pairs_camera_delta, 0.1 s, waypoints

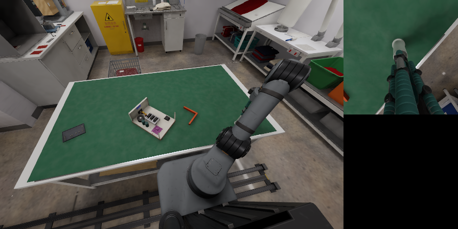R 519 -6 802, -1 60 80, 100 4 -2, 30. Base. Camera 771, 0 -60 -80

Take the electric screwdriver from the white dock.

position x=+1 y=-21 z=-29 rotation rx=-0.1 ry=+0.4 rz=+0.0 grip=-30 | base forward=+0 left=+0 turn_left=+0.0
